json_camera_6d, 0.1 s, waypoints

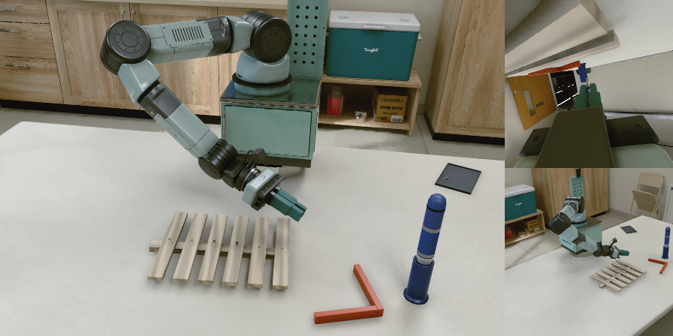R 102 98 1087, 81 53 -24, 50 -41 77, 6. Camera 682, 1 -88 -47
{"arm": {"position": [0.102, 0.098, 1.087], "rotation": [-0.309, 0.740, 0.597, 0.497, -0.410, 0.765], "gripper": 0.006}}

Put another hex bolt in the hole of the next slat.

{"arm": {"position": [0.052, 0.121, 1.065], "rotation": [-0.277, 0.720, 0.636, 0.626, -0.366, 0.688], "gripper": 0.000}}
